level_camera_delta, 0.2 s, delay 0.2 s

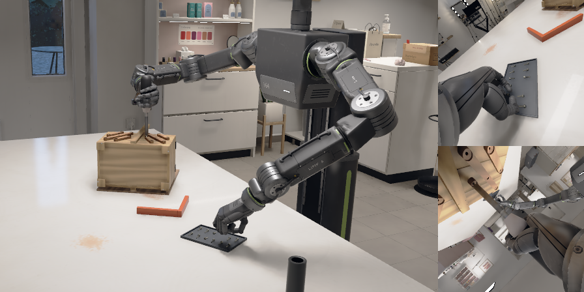R -237 337 1740, -40 12 -91, 91 20 -38, 0, tips 13 41 101, 17 47 104, 4 31 99, -11 40 103, -24 39 91. L 51 597 1356, 0 97 22, 100 0 2, 3, tips 14 -28 90, 15 -51 92, 5 -37 62, -8 -34 55, -18 -33 50. Base. Camera 622, 1 26 97, 100 -4 0

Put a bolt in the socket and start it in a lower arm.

R500497501t506513494i499481490m500502502l504498498 L500500500500500500499t500499500i500500500m500500500r500500500l500500499 B500500500
